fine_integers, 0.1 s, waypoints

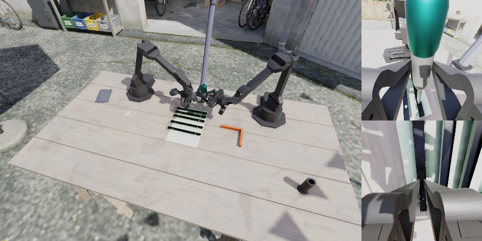R 159 -66 792, 0 0 -100, 100 0 0, 7. L 158 39 923, -30 -92 -26, -95 31 0, 29. Camera 1066 196 1683, -64 -22 -73, -29 96 -3
15885,-6608,79195,22189,22221,-39,682,15807,3947,92339,11282,-15610,8655,2897

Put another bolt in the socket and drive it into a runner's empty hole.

15862,-6610,79204,22189,22260,71,675,15907,3975,92490,11302,-15561,8661,1899
